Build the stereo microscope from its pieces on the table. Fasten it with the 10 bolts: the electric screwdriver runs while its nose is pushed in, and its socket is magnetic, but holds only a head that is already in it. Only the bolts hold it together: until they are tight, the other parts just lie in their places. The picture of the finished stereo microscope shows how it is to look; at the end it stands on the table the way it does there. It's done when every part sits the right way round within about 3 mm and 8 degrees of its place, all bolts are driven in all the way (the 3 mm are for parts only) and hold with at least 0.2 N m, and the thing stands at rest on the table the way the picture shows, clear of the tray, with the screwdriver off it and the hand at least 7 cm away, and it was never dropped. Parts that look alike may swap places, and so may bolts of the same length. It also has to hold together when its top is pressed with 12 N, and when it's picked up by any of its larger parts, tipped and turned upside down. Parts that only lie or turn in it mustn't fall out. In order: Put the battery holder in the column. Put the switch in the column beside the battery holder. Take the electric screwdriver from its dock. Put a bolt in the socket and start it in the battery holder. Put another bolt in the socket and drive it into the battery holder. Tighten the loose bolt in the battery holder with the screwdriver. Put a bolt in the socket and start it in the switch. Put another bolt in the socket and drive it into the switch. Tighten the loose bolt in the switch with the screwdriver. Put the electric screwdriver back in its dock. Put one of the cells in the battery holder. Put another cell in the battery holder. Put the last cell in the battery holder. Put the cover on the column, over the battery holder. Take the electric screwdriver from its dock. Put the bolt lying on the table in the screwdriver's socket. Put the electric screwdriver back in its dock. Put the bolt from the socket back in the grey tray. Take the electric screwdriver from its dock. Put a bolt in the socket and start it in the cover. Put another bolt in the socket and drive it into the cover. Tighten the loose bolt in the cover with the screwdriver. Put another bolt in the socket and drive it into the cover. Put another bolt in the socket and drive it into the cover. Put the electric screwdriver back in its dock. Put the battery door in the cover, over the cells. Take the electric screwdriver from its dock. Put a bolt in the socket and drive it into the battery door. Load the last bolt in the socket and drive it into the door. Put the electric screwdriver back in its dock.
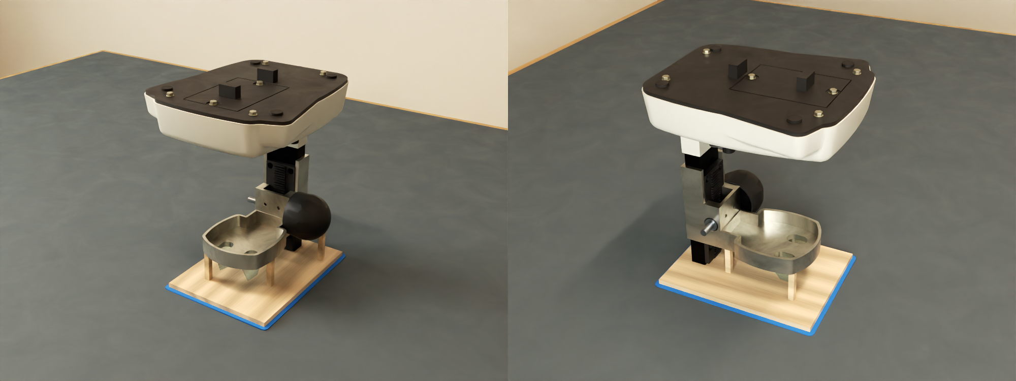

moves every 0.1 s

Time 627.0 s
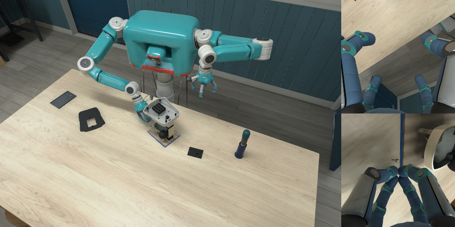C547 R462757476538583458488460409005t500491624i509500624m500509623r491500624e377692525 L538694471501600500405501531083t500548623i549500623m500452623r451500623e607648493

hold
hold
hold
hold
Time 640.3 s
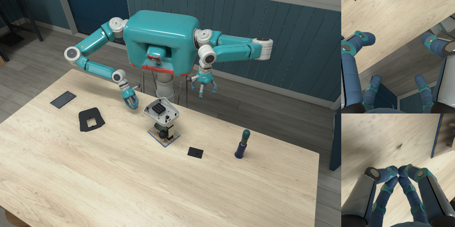C547 R440752499538583458488460409005t500491624i509500624m500509623r491500624e354688544 L538694471501600500405501531083t500548623i549500623m500452623r451500623e607648493

hold
hold
hold
hold
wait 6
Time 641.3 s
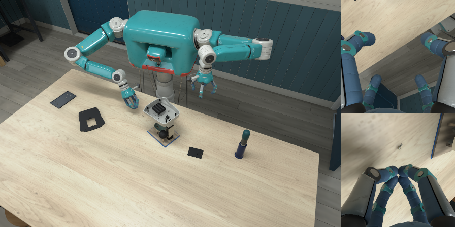C547 R440752499538583458488460409005t500491624i509500624m500509623r491500623e354688544 L538694471501600500405501531083t500548623i549500623m500452623r451500623e607648493

hold
hold
hold
hold
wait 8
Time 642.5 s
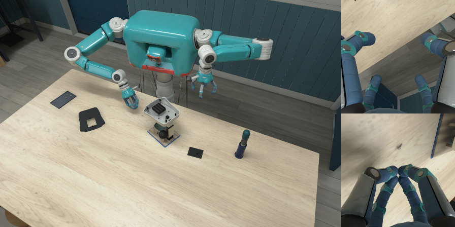C547 R440752499538583458488460409005t500491624i509500624m500509623r491500623e354688544 L538694471501600500405501531083t500548623i549500623m500452623r451500623e607648493

hold
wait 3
R500497501
R497492504
R492487508501501500500
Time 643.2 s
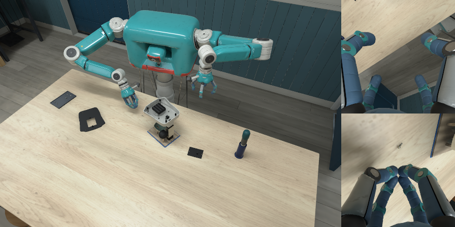C547 R439750501538583458487460409005t500491624i509500624m500509623r491500624e354687545 L538694471501600501405501531083t500548623i549500623m500452623r451500623e607648493

R481482509504505499500
R469480506508509499500
R458486500512514500500
R451494493516519500500e488467514
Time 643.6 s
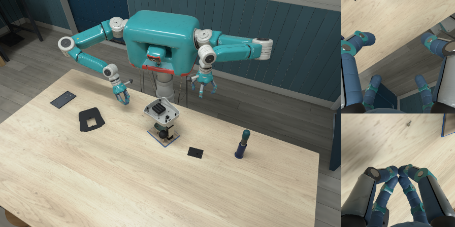C547 R424745502532588464472473408005t500491624i509500624m500509623r491500624e347676552 L538694471501600500405501531083t500548623i549500623m500452623r451500623e607648493

R447497488517522501500
R446497487517523502500
R446497487516524503500 L500499501
R448496487515524503500
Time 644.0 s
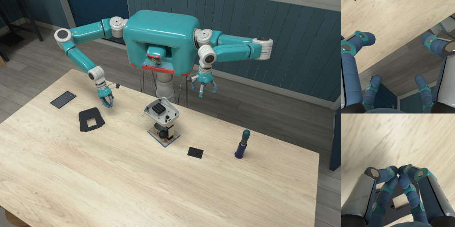C547 R403744497520595476445491417005t500491624i509500624m500509623r491500624e344666556 L538694471501600500405501531083t500548623i549500623m500452623r451500623e607647493

R449497489514525504500
R450499490514525505500
R450499490513524507500
R452499489511523507500
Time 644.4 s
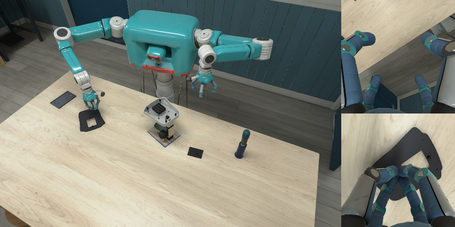C547 R378744491506600493416501446005t500491624i509500624m500509623r491500624e344663555 L538694471501600500405501531083t500548623i549500623m500452623r451500623e607647493

R462498491508518506500
R475497493505512504500
R487497497502506503500
R496498500501502501500
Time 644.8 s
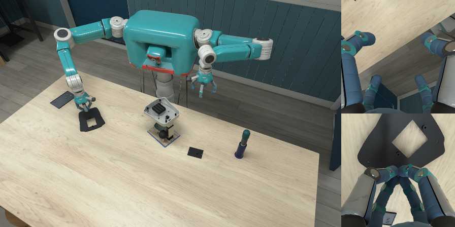C547 R368744489500600500409500460005t500491624i509500624m500509623r491500624e346663553 L538694471501600500405501531083t500548623i549500623m500452623r451500623e607647493

hold
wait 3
Ri501500500r499500500
Rt500491503i511500503m500509503r488500504
Rt500471506i539500506m500529506r459500506
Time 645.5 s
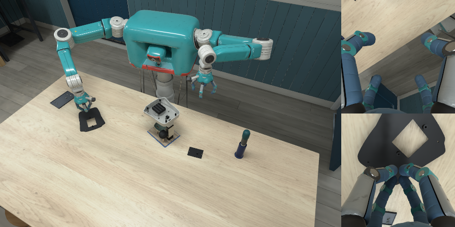C547 R368744489500600500409500460013t500487625i514500625m500513625r486500625e346663552 L538694471501600500405501531083t500548623i549500623m500452623r451500623e607647493

Rt500455505i571500495m500551504r437500499
Rt500449498i574500484m500552499r427500483
Rt500466495i554500480m500540494r447500480
Rt500477493r472500485
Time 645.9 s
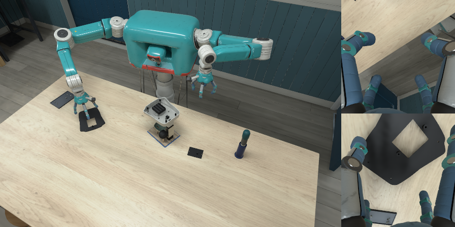C547 R369744489500600500409500459119t500434626i589500615m500566626r413500616e346663552 L538694471501600500405501531083t500548623i549500623m500452623r451500623e607647493

Rr487500491
Ri505500495r493500495
Rt500498499i503500497
Rt500501500i503500497 Lt500503501i505500501m500497501r495500500
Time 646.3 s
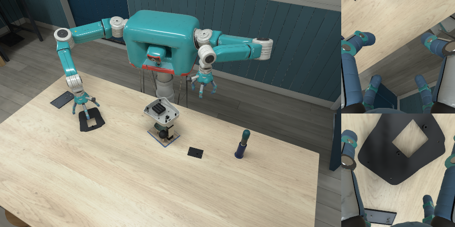C547 R368744489500600500409500459126t500426623i593500611m500572624r405500609e346663552 L538694471501600500405501531083t500548623i549500623m500452623r451500623e607647493

Rt500501500 Lt500510502i520500499m500490502r480500499
Rr498500498 Lt500516502i533500495m500482501r467500495
Lt500518500i536500489m500480499r464500490
Lt500515498i527500488m500485498r473500489
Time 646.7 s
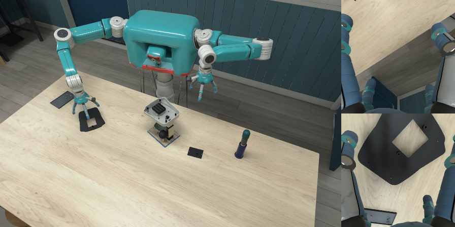C547 R368744489500600500409500459126t500427623i592500612m500572623r405500610e346663552 L538694471501600500405501531120t500567625i582500618m500433624r417500618e607647493

Lr486500492
Li508500495r490500492
Li505500496r494500495
Li504500497
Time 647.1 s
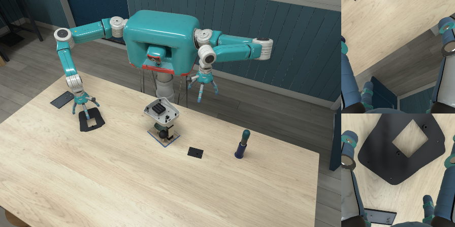C547 R368744489500600500409500459126t500427623i592500612m500572623r405500610e346663552 L538694471501600500405501531126t500573623i595500610m500428623r405500609e607647493

Li502500498
Rt500505500m500496500r499500499 L499498500500499500500t500495500m500505500
R501501500t500513500m500488500 L492499498500495500500t500487500m500512500
R501503500 L482500495500490500500m500512500
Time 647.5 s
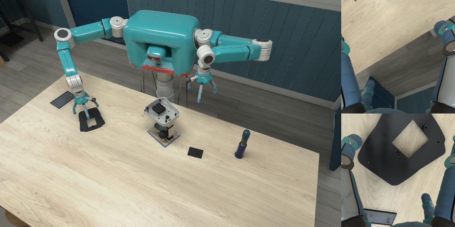C547 R369744489500600500409500459122t500433623i592500612m500567624r406500610e346664552 L537694471501600501404501528121t500567623i594500610m500433623r404500608e606648491

R501504500t500510500m500490499r498500498 L470501491500482500500t500490500m500511500
R500503500t500507500m500490499 L460502488500475500500t500493500m500511500
Rt500505500m500489500 L453503486499472500500t500495500m500512500
Rt500505500m500488500 L450504484499470500500t500495500m500511500
